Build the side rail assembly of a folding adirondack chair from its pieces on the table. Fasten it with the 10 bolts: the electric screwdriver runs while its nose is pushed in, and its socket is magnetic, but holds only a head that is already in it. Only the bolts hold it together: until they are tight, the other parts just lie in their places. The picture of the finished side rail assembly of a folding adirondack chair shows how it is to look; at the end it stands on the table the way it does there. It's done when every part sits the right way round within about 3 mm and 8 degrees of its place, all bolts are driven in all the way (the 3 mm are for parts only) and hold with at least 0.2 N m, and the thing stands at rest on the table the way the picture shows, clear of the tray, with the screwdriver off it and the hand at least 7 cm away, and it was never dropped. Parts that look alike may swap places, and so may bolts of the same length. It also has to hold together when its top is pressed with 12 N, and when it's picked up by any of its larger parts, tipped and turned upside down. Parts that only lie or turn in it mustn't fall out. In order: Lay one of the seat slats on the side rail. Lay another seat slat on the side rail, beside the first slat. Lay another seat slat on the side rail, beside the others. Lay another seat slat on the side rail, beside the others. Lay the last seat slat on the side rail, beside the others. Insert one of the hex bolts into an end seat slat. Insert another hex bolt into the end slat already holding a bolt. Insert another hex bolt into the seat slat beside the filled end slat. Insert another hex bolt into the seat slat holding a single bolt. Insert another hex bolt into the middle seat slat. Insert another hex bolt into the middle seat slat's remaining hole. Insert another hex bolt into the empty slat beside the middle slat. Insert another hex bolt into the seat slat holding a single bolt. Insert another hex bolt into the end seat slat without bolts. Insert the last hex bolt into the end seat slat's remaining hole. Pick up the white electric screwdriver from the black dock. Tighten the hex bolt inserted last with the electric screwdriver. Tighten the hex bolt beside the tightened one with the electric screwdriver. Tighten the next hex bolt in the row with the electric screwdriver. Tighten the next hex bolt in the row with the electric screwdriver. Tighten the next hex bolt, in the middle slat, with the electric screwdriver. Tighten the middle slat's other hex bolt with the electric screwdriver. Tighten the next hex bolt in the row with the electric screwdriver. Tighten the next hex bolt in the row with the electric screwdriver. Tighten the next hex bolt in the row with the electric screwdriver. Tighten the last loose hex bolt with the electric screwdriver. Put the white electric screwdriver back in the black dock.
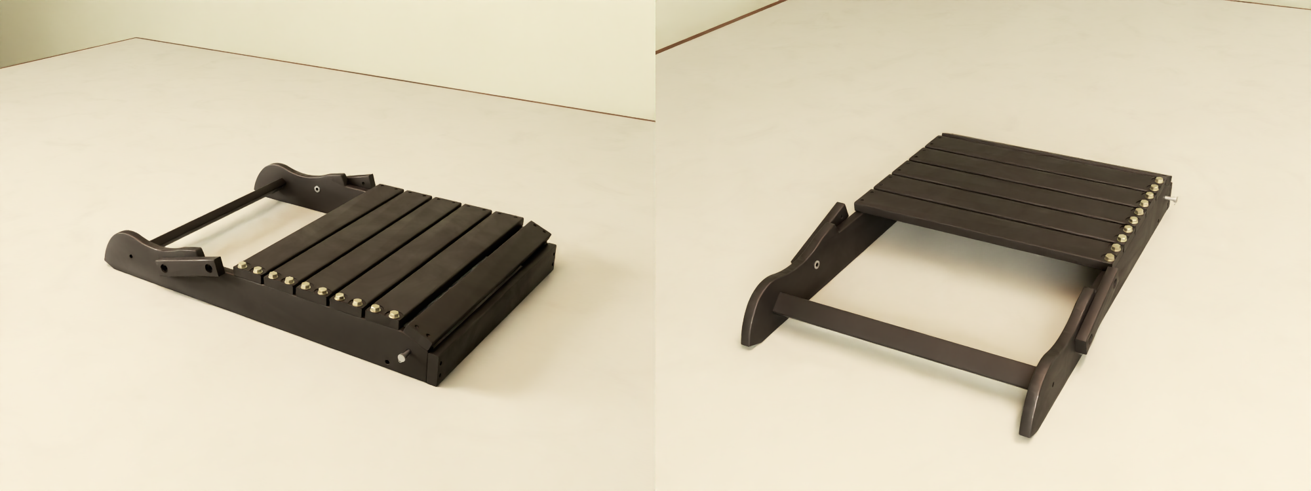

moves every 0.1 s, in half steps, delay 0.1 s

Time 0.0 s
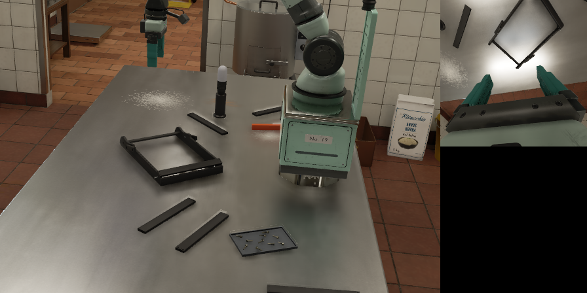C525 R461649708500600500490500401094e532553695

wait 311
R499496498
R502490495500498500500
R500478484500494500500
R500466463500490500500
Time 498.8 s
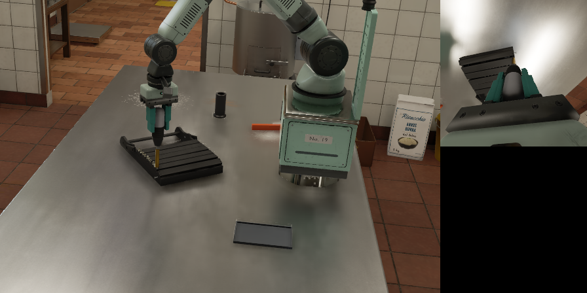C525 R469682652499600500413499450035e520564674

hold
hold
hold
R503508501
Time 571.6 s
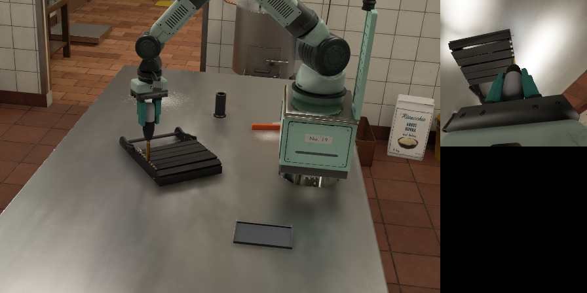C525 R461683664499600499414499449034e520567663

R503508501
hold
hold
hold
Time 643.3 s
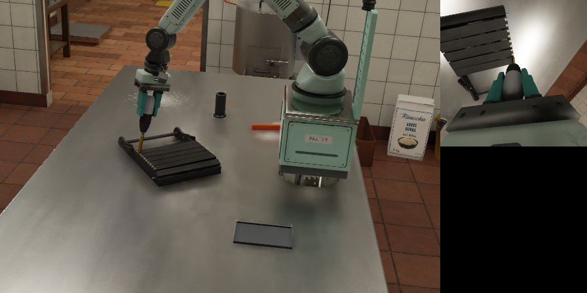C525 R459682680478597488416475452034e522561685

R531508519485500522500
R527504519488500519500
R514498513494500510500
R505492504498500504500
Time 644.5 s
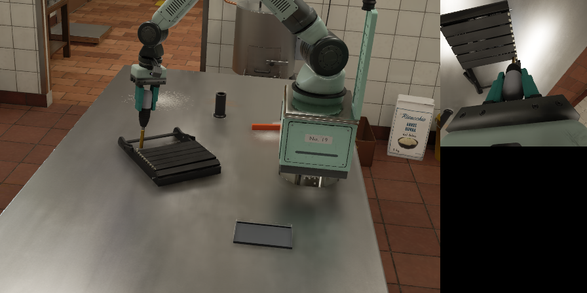C525 R455679682496600497413495450034e518566675

R487496498507500492500
hold
R500500500
hold
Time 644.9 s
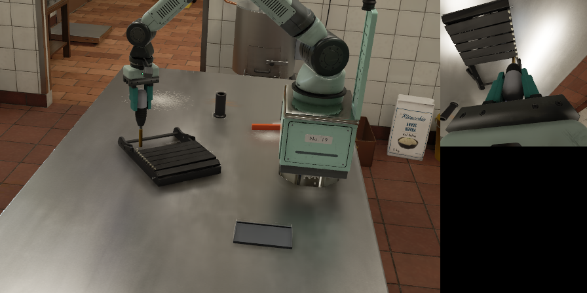C525 R453678681500600500413500450034e516569673

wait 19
R495498496
R492498493
R490498490
R491500492
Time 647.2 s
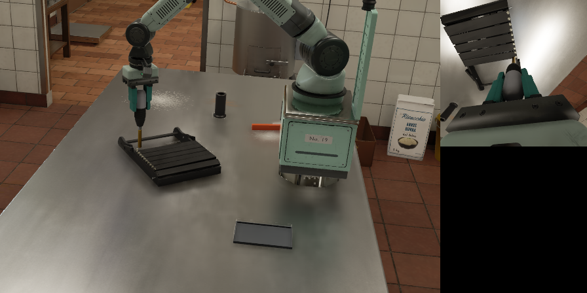C525 R452679680500600500413500450034e515569672

R493502495
R495504498
R497504499
R500504500
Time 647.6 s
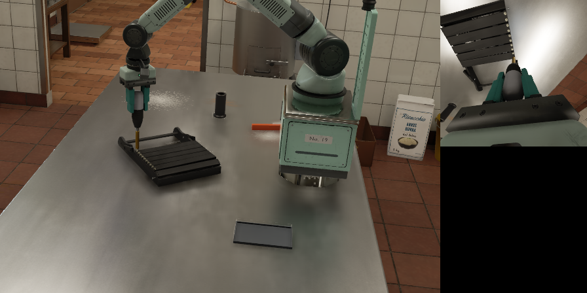C525 R451679679500600500413500450034e515570672

hold
R502502499
hold
hold
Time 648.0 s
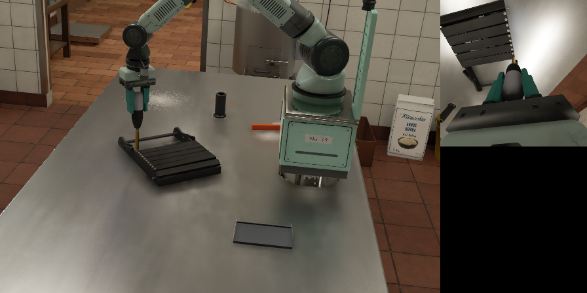C525 R451679679499600500413499450034e515570672

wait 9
R500504500
hold
R502506499
hold
R503506501
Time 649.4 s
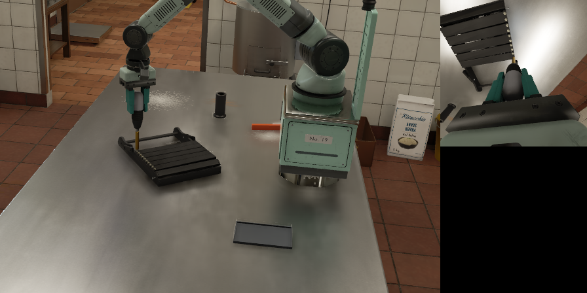C525 R451680679499600500413499450034e515571672

hold
R503506501
hold
R502506499
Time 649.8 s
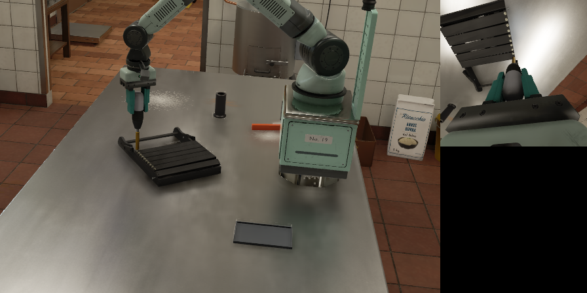C525 R451680679499600500413499450034e515571672

R502506499
hold
R503506501
R503508501
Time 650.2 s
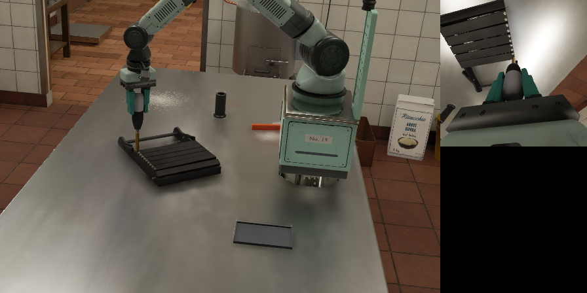C525 R451680679499600500413499450034e515571672

hold
hold
hold
hold
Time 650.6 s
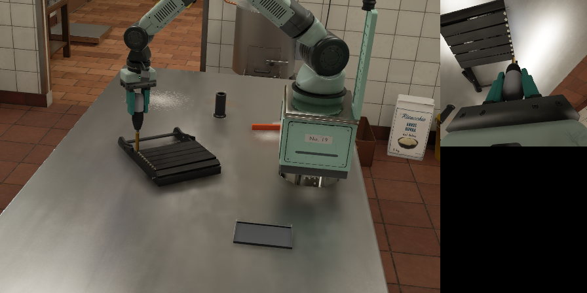C525 R451681679499600500413499450034e514571672

hold
R502508499
hold
hold
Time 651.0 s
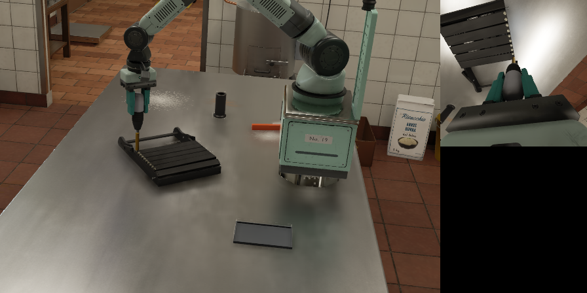C525 R451681679499600500413499450034e514571672

hold
hold
hold
hold
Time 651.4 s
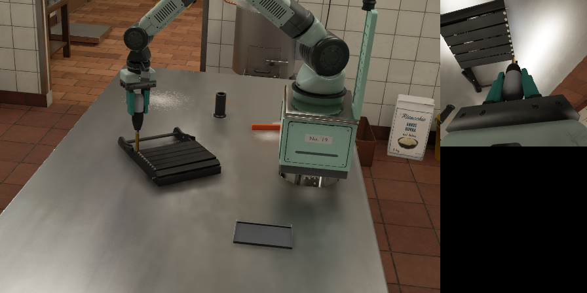C525 R451681679499600500413499450034e514571672

R503508501
hold
hold
R503508501
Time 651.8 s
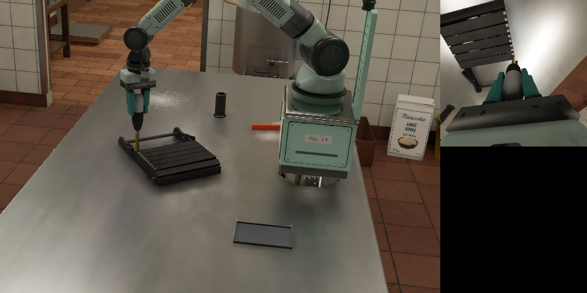C525 R451681679499600500413499450034e514571672

hold
hold
hold
hold
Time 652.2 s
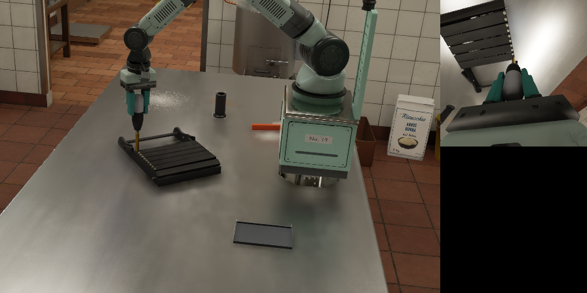C525 R451681679499600500413499450034e514571672

R502508499
R502508499
hold
hold
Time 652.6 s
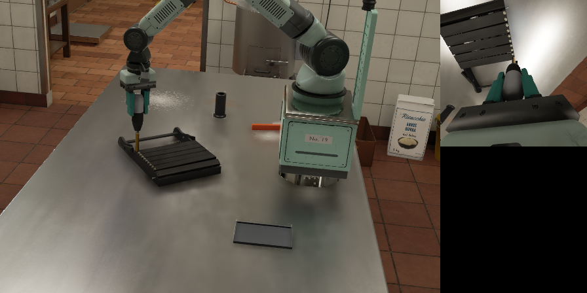C525 R451682679499600500413499450034e514571672

hold
hold
hold
hold
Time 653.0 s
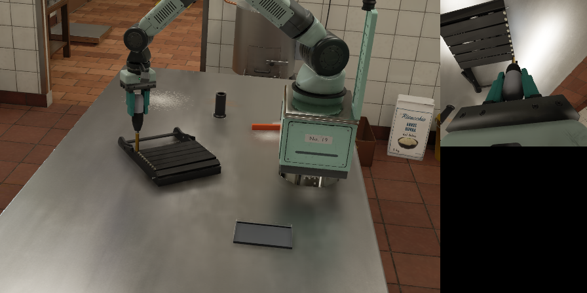C525 R451682679499600500413499450034e514571672

R503508501
R503508501
hold
hold
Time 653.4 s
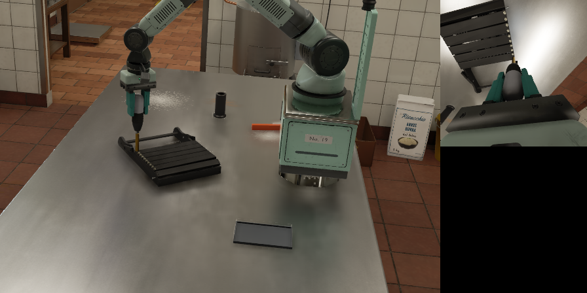C525 R451682679499600500413499450034e514571672

hold
hold
R502508499
hold
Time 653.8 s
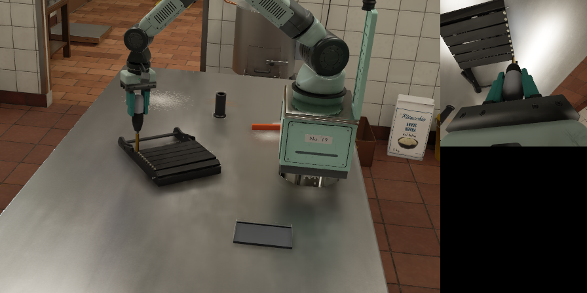C525 R451682679499600500413499450034e514571672

hold
hold
hold
hold
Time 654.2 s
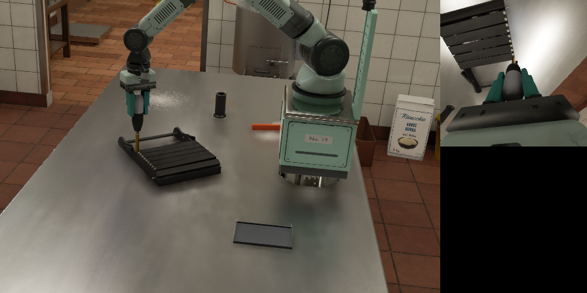C525 R451682679499600500413499450034e514571672

R503506501
hold
hold
hold
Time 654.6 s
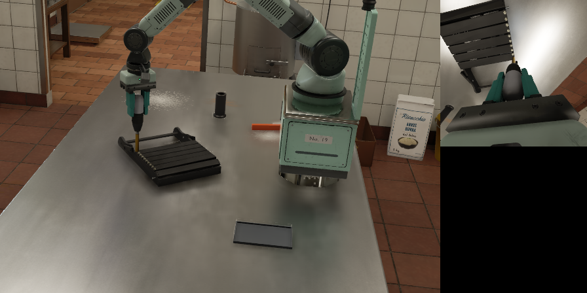C525 R451682679499600500414499450034e514571672

hold
Re496504509
hold
hold
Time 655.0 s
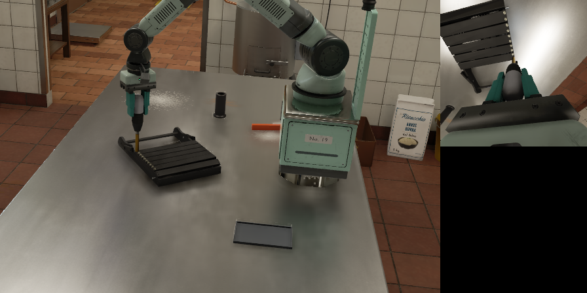C525 R451682679499600500413499450034e514571673

R503504501
R505502502498500501500
R513502506495500507500
R520502511490500515500
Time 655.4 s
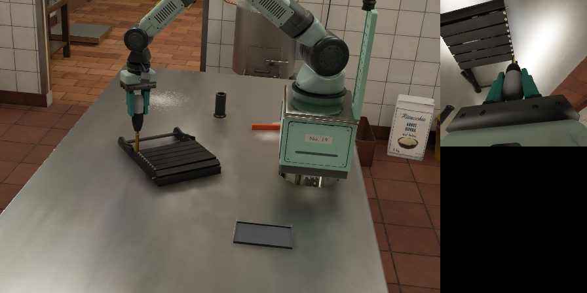C525 R451682679498600499413498450034e514571673

R529504515485500522500
R534508520483502526500
R534510520481502527500
R531510522484500525500
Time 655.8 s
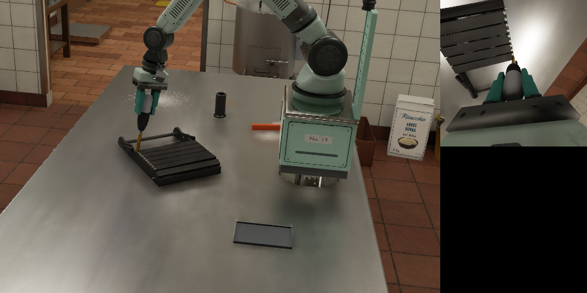C525 R456682682481598490415478451034e520563684

R526510517487500521500
R520508514490500515500
R509498508
R499490503502500496500
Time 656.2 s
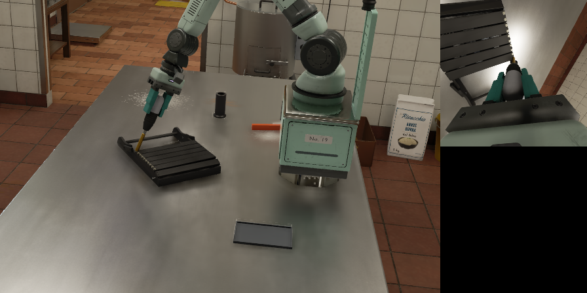C525 R462684686464591479421458455034e525562708

R488482500508500486500
R476476498513500479500
R469480494517498474500
R467486494518500471500
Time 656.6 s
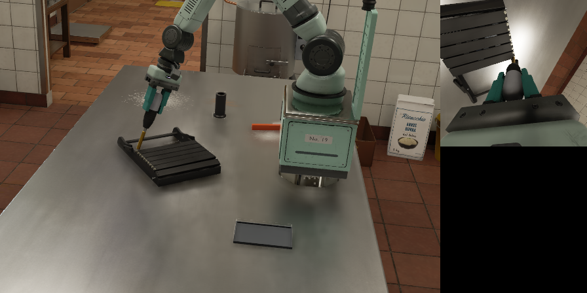C525 R459681686475595484417470453034e523560690

R467490494518500471500
R469490494518500471500
R475492496515500478500
R483494498512500484500
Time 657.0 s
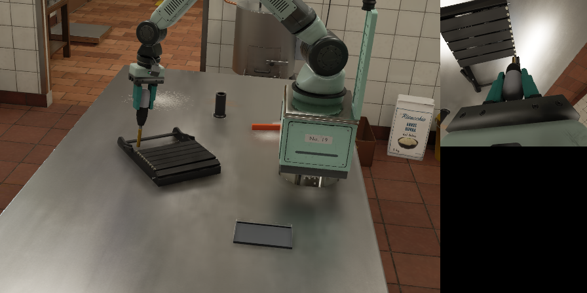C525 R453679685493600495414491450034e517566678

R493496499505500493500
R497498499
hold
hold
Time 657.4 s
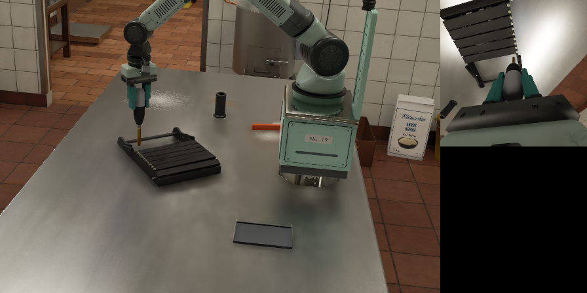C525 R451678684500600500413500450034e515570674

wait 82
R501496502
R500488509500502500500
R501478522500506500500
R504468544500512500500
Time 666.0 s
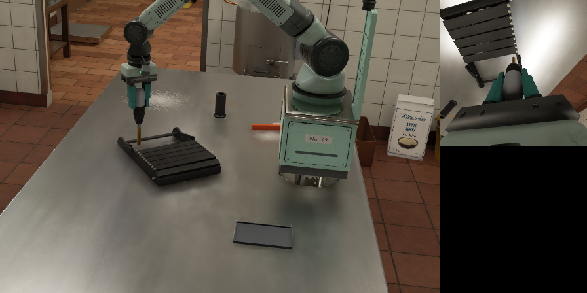C525 R451677686500600500413500451034e515569675

R509464564500518500500
R511464581500524500500
R516468590500528500500
R521472594500528500500
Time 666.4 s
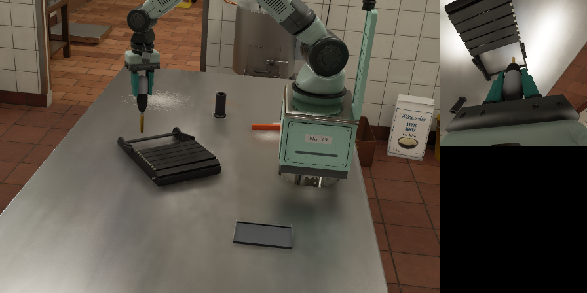C525 R453671697500600500408500462034e517566680

R523474597500528500500
R527478597500528500500
R531482595500528500500
R536484597502530499500
